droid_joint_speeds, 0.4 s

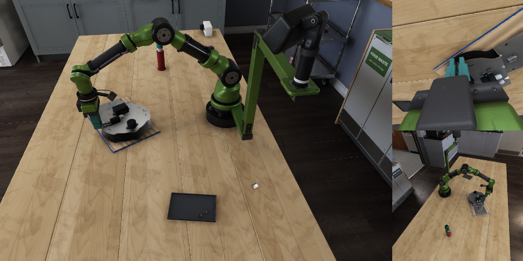R joints -7 47 2 70 -23 75 -15, 525 74 70, -2 -1 -100, 5 -100 1, 10. Camera 250 957 765, -9 -75 -65, -99 13 0

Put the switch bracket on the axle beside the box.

[-0.01, -0.04, -0.01, -0.14, -0.07, 0.22, -0.09, 0.56]
